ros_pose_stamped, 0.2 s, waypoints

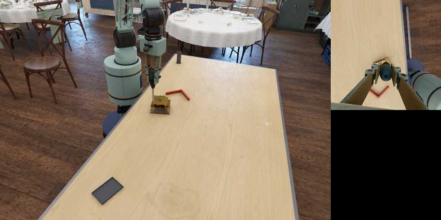R 217 -523 253, -1 0 -100, -78 63 1, 35. Base. Camera 167 -1660 867, 9 80 -59, 100 -9 2
pose: {position: {x: 0.2168, y: -0.5231, z: 0.2527}, orientation: {x: 0.430, y: -0.903, z: -0.004, w: 0.003}}
gripper: {position: 0.0351}
base: {forward: 0.0000, left: 0.0000, turn_left: 0.000}

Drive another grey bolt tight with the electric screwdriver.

pose: {position: {x: 0.2217, y: -0.5168, z: 0.2447}, orientation: {x: 0.430, y: -0.903, z: -0.004, w: 0.003}}
gripper: {position: 0.0005}
base: {forward: 0.0000, left: 0.0001, turn_left: 0.000}
